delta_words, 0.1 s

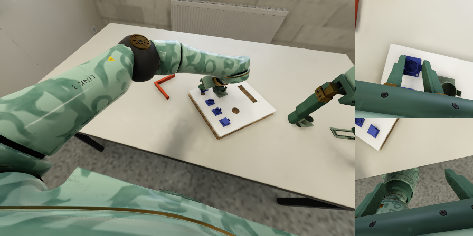R 302 225 127, 0 100 0, 97 0 -26, 110. L 127 428 445, -25 82 52, 90 0 43, 31. Base. Head 15 58. Camera 512, 0 85 53, 100 0 0

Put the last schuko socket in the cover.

R right 0 tipaway 0 L left 1 down 2 away 1 tipaway 0 close 3 B500500500
